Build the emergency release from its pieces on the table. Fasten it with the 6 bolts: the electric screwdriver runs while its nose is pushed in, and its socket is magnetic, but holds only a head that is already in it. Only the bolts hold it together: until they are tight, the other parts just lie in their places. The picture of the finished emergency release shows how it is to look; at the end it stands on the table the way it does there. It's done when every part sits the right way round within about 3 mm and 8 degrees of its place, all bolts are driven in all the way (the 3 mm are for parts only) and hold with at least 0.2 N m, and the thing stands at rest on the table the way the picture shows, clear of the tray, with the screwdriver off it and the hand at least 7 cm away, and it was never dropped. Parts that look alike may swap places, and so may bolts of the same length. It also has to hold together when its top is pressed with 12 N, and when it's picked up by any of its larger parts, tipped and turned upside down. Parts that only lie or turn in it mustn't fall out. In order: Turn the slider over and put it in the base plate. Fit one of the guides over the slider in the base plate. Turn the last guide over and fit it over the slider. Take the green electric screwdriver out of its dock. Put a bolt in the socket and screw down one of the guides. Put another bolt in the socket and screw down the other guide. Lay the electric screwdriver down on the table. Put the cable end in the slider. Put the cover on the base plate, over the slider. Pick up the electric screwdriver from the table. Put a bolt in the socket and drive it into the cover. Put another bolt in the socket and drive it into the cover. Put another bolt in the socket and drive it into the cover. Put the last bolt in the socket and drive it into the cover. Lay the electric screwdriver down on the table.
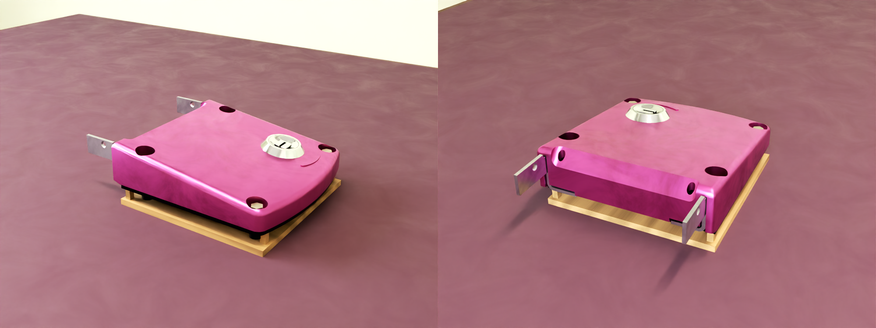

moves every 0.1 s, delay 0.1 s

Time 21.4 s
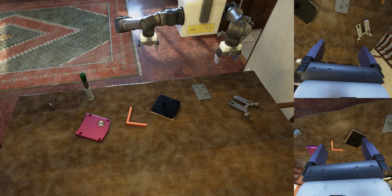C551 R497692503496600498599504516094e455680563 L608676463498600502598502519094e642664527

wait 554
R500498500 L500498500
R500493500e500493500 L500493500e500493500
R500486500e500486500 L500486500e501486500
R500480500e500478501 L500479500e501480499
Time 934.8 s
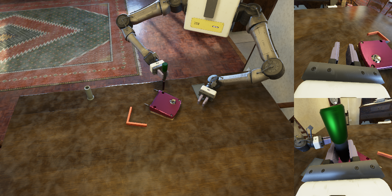C551 R528715471551501414414499449029e458685574 L576741441443519420418497557021e669685453

R500505500
R501507500500501501500
R501508500
R500509500500500500500
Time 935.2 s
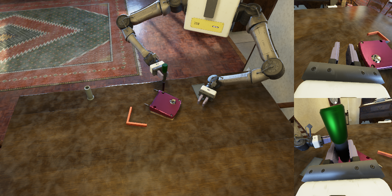C551 R528717472551501414414499449029e458686574 L576741441443519420418497557021e669685453

R499508500
R500506500
R500504500
hold
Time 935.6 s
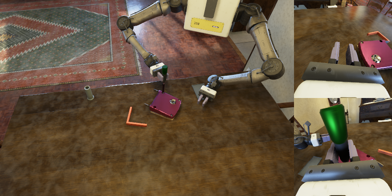C551 R528720472551501414414499449029e459687573 L576741441443519420418497557021e669685453

hold
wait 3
R500501500
R500503500
R500505500
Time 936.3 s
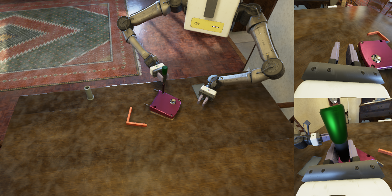C551 R528721472551501414414499449029e459687573 L576741441443519420418497557021e669685453

R500505500
R500503500
hold
R499500500
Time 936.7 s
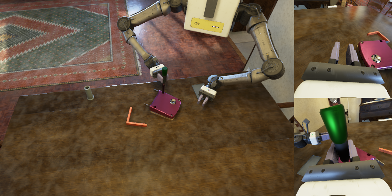C551 R528723472551501414414499449029e459688573 L576741441443519420418497557021e669685453

hold
hold
hold
R500500500
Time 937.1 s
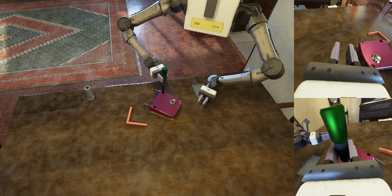C551 R528723472551501414414499449029e459688573 L576741441443519420418497557021e669685453

R500501500
R500502500
R500502500
R499502500
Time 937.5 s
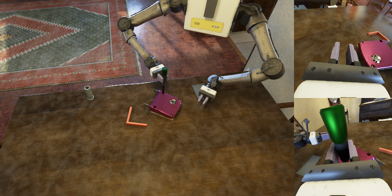C551 R528724472551501414414499449029e459689573 L576741441443519420418497557021e669685453

R499501500
hold
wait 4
R500501500
R500502500
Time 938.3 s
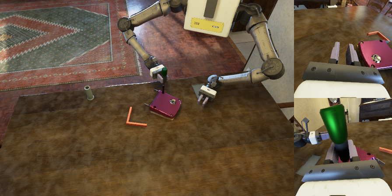C551 R528725472551501414414499449029e459689573 L576741441443519420418497557021e669685453

R500503500
R500503500
R500503500
R500503500
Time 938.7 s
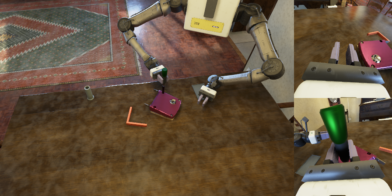C551 R528726472551501414414499449029e460689573 L576741441443519420418497557021e669685453

R499502500
hold
hold
hold
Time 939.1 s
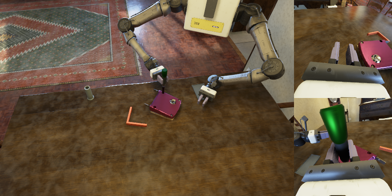C551 R528727472551501414414499449029e460690572 L576741441443519420418497557021e669685453

hold
R500500500
R500501499
R500502499
R500502500
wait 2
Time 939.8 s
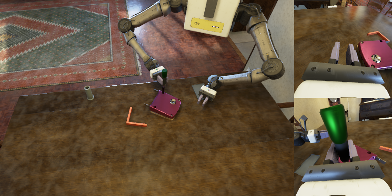C551 R528728472551501414414499449029e460690572 L576741441443519420418497557021e669685453

hold
hold
hold
R500501500
R500502500
hold
R500503500
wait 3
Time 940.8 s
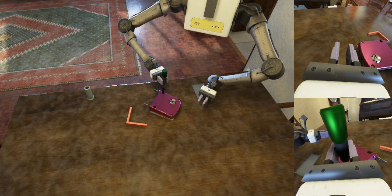C551 R528728471551501414414499449029e460690572 L576741441443519420418497557021e669685453

R500503501
hold
hold
hold
R500503500
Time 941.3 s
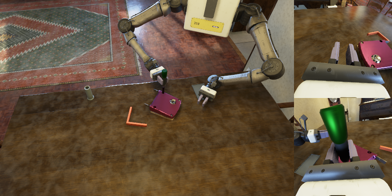C551 R528728472551501414414499449029e460690572 L576741441443519420418497557021e669685453

hold
hold
R500503500
hold
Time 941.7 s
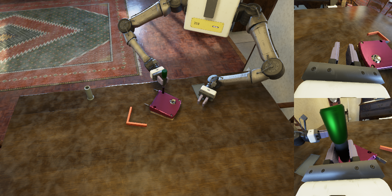C551 R528728472551501414414499449029e460691572 L576741441443519420418497557021e669685453

R500503501
R500503501
hold
hold
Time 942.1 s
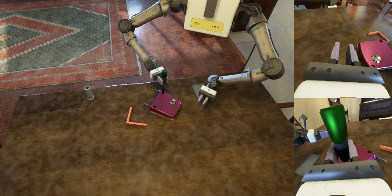C551 R528729472551501414414499449029e460691572 L576741441443519420418497557021e669685453

hold
hold
hold
hold
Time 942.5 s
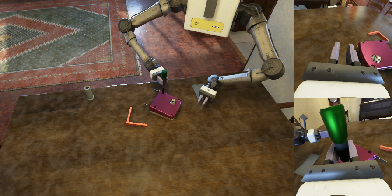C551 R528729472551501414414499449029e460691572 L576741441443519420418497557021e669685453

R500503500
hold
hold
R500503501
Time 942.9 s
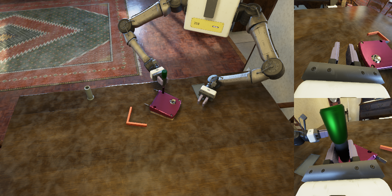C551 R528729471551501414414499449029e460691572 L576741441443519420418497557021e669685453

R500504501
hold
hold
hold
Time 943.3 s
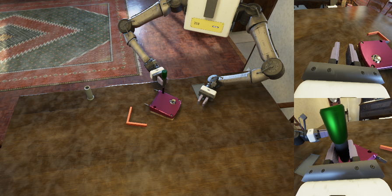C551 R528729472551501414414499449029e460691572 L576741441443519420418497557021e669685453

R500503500
hold
hold
hold
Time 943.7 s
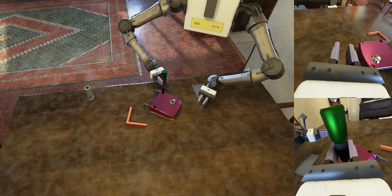C551 R528730471551501414414499449029e460691572 L576741441443519420418497557021e669685453

hold
hold
hold
hold
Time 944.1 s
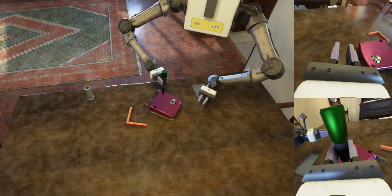C551 R528730471551501414414499449029e460691572 L576741441443519420418497557021e669685453

R500500501
R499497501
R499492501
R499485501
R499476501
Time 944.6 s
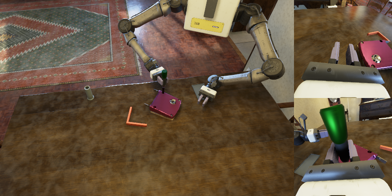C551 R528728472551501414414499449029e460690573 L576741441443519420418497557021e669685453

R499474501
R499477501
R500484500
hold
